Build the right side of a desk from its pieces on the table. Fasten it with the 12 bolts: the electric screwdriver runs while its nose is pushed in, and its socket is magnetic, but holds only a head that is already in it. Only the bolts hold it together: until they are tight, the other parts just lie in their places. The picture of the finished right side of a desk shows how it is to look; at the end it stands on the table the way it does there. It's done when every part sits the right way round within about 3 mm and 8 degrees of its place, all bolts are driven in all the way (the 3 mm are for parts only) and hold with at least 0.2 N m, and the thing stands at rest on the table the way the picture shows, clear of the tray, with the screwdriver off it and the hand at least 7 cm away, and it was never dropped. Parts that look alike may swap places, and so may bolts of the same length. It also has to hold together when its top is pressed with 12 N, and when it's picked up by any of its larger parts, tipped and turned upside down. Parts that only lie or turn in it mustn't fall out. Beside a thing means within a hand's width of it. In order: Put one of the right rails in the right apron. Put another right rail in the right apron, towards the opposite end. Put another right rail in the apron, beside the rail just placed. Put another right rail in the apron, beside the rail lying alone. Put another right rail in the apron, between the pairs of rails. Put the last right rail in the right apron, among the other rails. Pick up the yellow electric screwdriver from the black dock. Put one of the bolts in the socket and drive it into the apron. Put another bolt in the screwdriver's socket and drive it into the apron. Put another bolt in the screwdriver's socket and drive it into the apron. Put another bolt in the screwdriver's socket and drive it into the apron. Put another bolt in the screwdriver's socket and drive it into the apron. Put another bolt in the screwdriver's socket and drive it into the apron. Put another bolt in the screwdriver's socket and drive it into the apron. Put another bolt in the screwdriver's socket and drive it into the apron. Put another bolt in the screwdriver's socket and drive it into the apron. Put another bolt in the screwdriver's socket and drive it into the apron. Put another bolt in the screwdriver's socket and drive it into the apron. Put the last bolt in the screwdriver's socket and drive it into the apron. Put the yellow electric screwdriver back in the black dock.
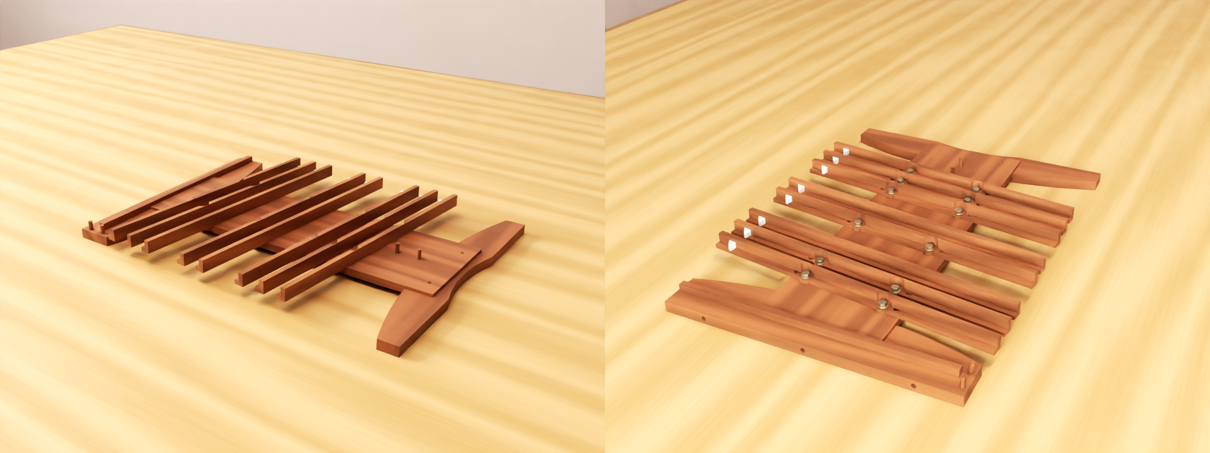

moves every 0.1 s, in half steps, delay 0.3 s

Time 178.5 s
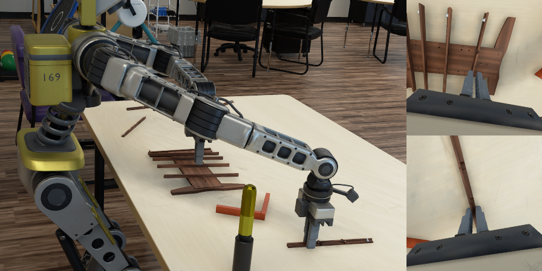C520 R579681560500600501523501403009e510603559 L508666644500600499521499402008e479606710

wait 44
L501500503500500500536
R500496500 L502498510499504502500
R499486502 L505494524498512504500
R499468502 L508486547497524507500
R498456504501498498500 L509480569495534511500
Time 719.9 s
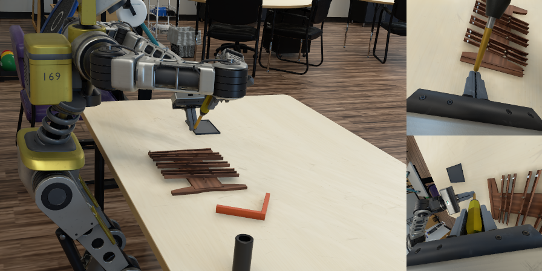C520 R514633689477577560528564428030e521586585 L503665713522580444407499462001e428599771

L502496494
L499498497
L498500499
L500500500
hold
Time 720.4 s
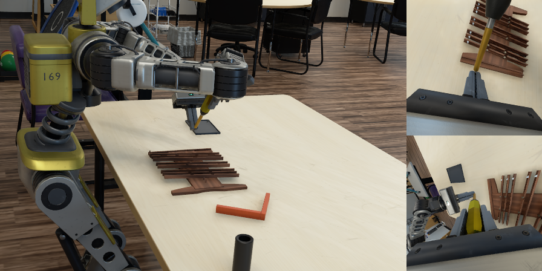C520 R515633689478577560528564428030e521586585 L504665713522580445407499463001e429599771

L501498498
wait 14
L501498498
L500500500
L498504504
L497508507
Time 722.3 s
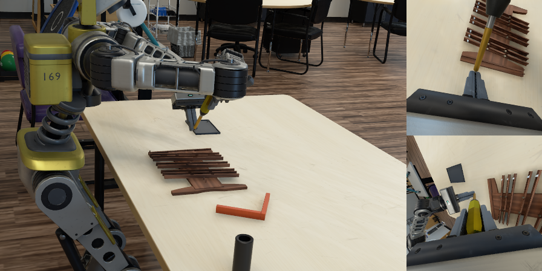C520 R514633689477577560527564428030e521586585 L503666714522580444407499463001e428600771

L493512517
L491510522
L492506525
L492506523
L493504517
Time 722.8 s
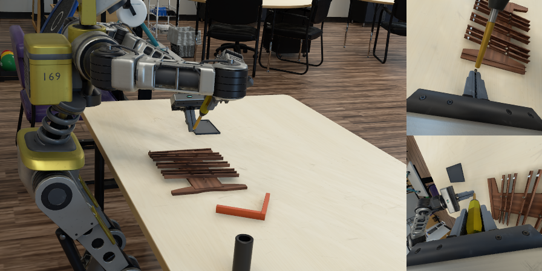C520 R514634690477577560527564428030e522587585 L502667716522579444407499463001e427600772

L495502511502500501500
hold
hold
hold
hold
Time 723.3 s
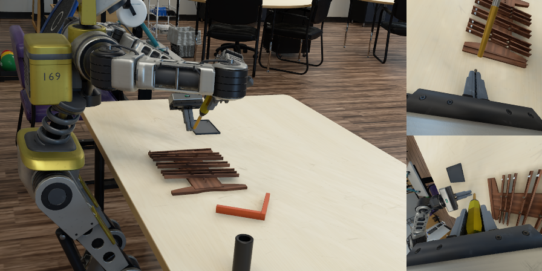C520 R514634690477577560527564428030e522587585 L501668721522580444407499463001e424601772

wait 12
L501500498498500499500
L503500493496500498500
L505500483493500497500
L507498475489500495500
L507498475489500495500
L505496478491500496500
L504494486494500498500
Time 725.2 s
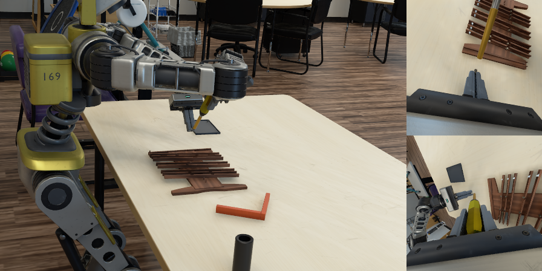C520 R514634690477577560527564428030e522587585 L501668719523578442407499463001e424602772

L503492493
L502494496498500499500
hold
hold
hold
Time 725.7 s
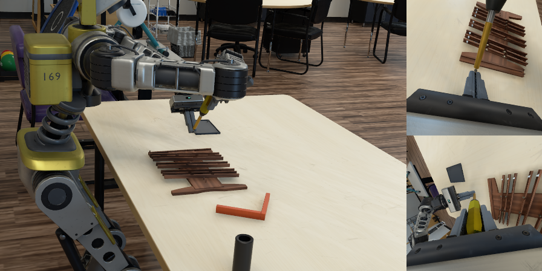C520 R514634690477577560527564428030e522587585 L503667714525573437407500463001e425603772

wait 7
L503498499
L503494497
L502492494
L503490493
L504486491
L505486489
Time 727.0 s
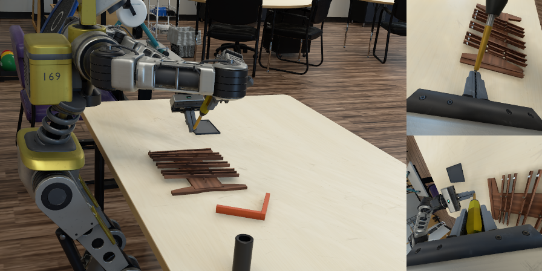C520 R514634690477577560527564428030e522587585 L503666714525573436407500463001e425603772

L504486486
hold
L504488491
L503492493
L502496496
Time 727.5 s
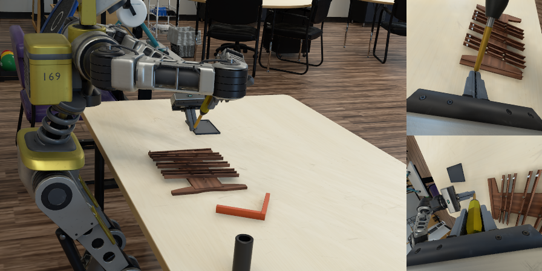C520 R514633689477577560527564429030e521586585 L503665713525574437407499462001e426602772

L501500498
L500502500
L499502502
hold
L500500500
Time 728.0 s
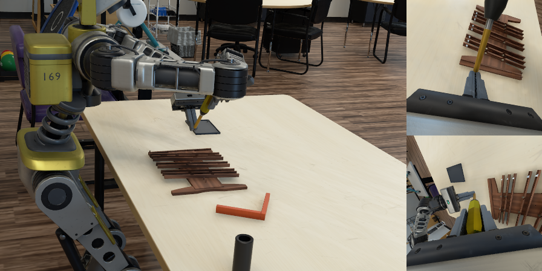C520 R514633689477577560528564428030e521586585 L504665713525574437407499463001e426602772

hold
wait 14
L499500502
hold
L499502502
hold
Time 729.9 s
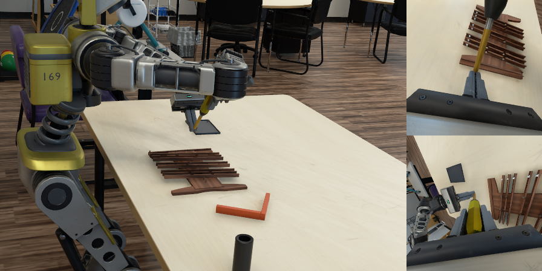C520 R514634689477577560527564428030e521587585 L503666713525573437407500463001e425603772

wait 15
L499500502
hold
hold
hold
hold
hold
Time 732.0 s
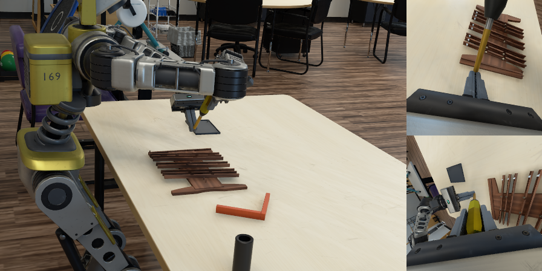C520 R514634690477576560527564429030e522587585 L503666714525573436407500463001e425603772

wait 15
L500502500500500500514
L500502500500500500508
hold
hold
hold
R500496500 L498498504
R501494498 L497498507
R502492490498500499500 L493498510
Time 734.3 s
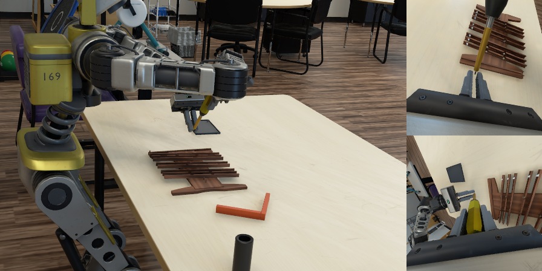C520 R514634690477577560527564428030e522587585 L503666714525573436407500463009e425603772

R502490479494500498500e498480490 L492498509500504500500
R507488459483500493500 L495496491500508500500
R511490435471500487500 L499498467498514499500
R513494410455500483500 L502500435496520500500
R513494394446500479500 L507500414496524500500
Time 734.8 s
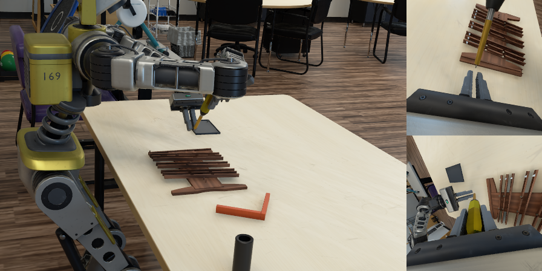C520 R514632687478578558528562427030e521585584 L502666715524573436407500464009e424603772

R513496393444500478500 L506500400494526499500
R512498401450500481500 L506502396494528499500e569518466
R508502425461500485500e490468502 L506502396492526499500
R505506452473500491500 L506502396492526499500
R501506477485500496500 L505502398491526501500
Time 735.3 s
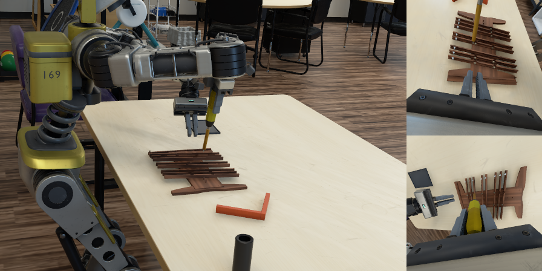C520 R518631664493597522536523409030e519572580 L503666698512570430402499482009e435606767

R499508491 L508504401489524500491
L507506418492520499500
L505510439494514498500
L502510464496508498500
L500512485
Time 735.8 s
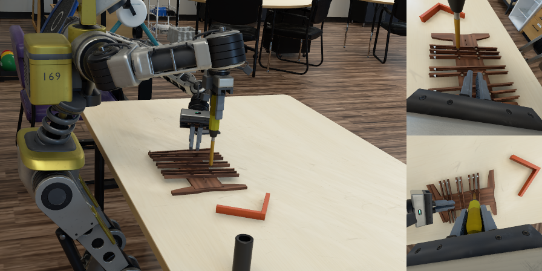C520 R519632652501600500537500407030e518567581 L505667670494564424400499507007e453613754

L499508497
hold
hold
hold
hold
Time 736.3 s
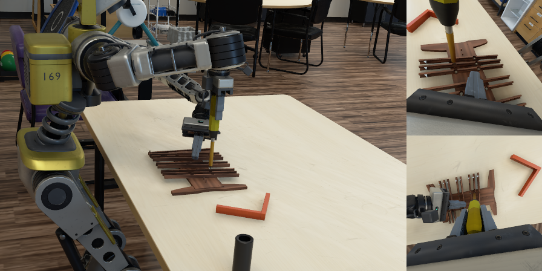C520 R519633652501600500537500407030e518568581 L505669661489562422401500514000e457617747

hold
hold
hold
hold
hold
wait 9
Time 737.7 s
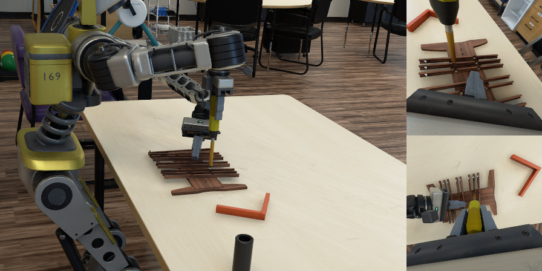C520 R519633652501600500537500407030e518568581 L505669661489562422401500514000e457617748

R500500500 L500502500
R500502500 L500506500
R500506500 L500512500
R500512500 L500518500
R500514500 L499518502
R500512500 L499514502
R500510500 L499510502
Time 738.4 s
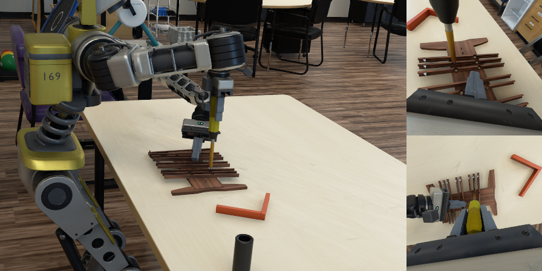C520 R519634652501600500537500407030e518568581 L505671661489562422401500514000e457617747

R500508500
R500504500
R500502500
hold
hold
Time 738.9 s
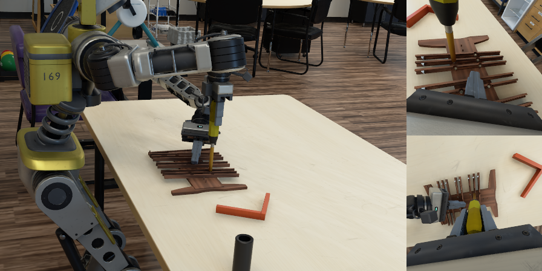C520 R519637652501600500537500407030e519570581 L505673661489562422401500514000e457619747

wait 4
R500500500
hold
R500504500
R502508501
R502510501
R501512498
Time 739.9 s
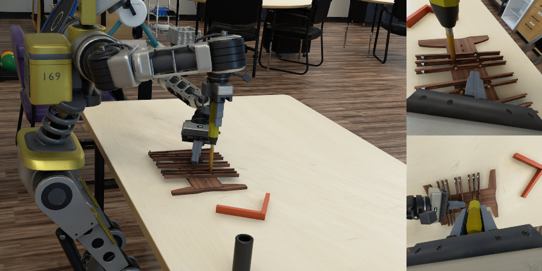C520 R519638652501600500537500407030e519570581 L505673661489562422401500514000e457619747

R501512498
hold
hold
R502510501
hold
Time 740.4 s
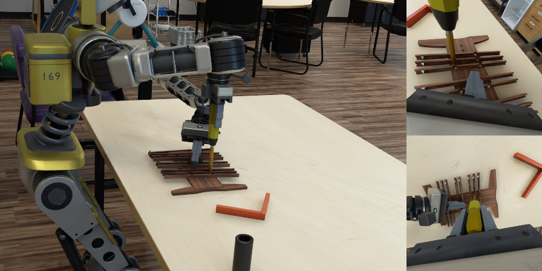C520 R519639652501600500537500407030e519571582 L505673661489562422401500514000e457619747

hold
R501510498501500498500
hold
hold
hold
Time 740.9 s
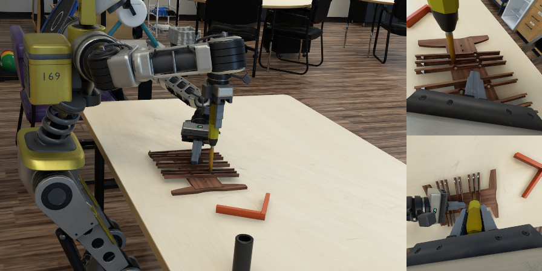C520 R519639652500600500537500407030e519571582 L505673661489562422401500514000e457619747

hold
hold
hold
R500510500
hold
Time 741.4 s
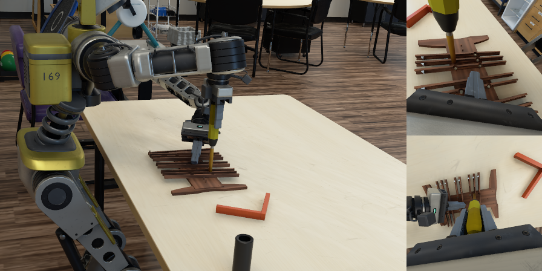C520 R519639652501600500537500407030e519571582 L505673661489562422401500514000e457619747

hold
hold
hold
hold
R502510501
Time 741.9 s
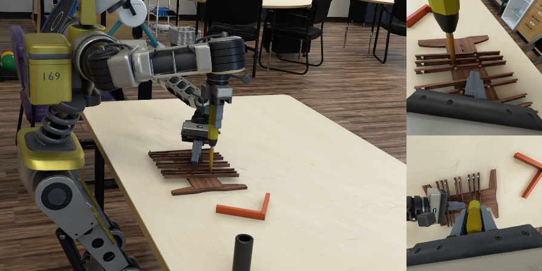C520 R519639652501600500537500407030e519571582 L505673661489562422401500514000e457619747

hold
hold
hold
R503510499
hold
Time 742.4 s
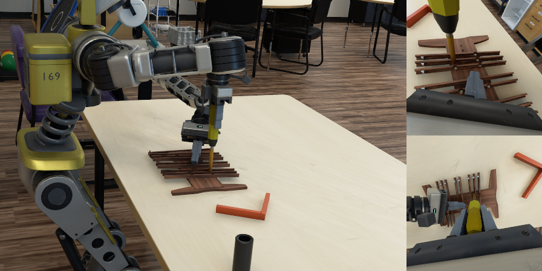C520 R519640652501600500537499407030e519571582 L505673661489562422401500514000e457619747

hold
hold
R500510500
hold
hold
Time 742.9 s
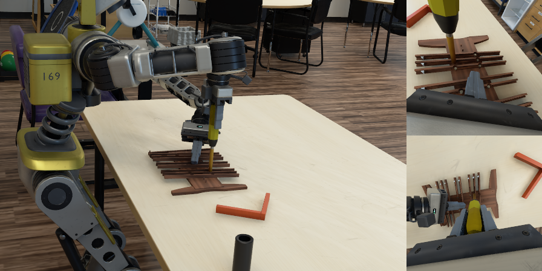C520 R519640652501600500537500407030e519571582 L505673661489562422401500514000e457619747

hold
hold
hold
hold
hold
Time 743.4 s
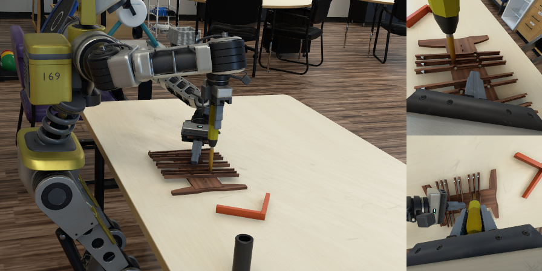C520 R519640652501600500537499407030e519571582 L505673661489562422401500514000e457619747

R501510498
hold
hold
hold
hold
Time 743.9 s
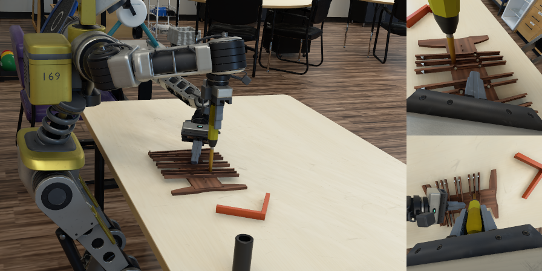C520 R519640652501600500538500407030e519571582 L505673661489562422401500514000e457619747

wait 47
R502508501
R500504500
R501494498
R501482498
R503470499
R502456501
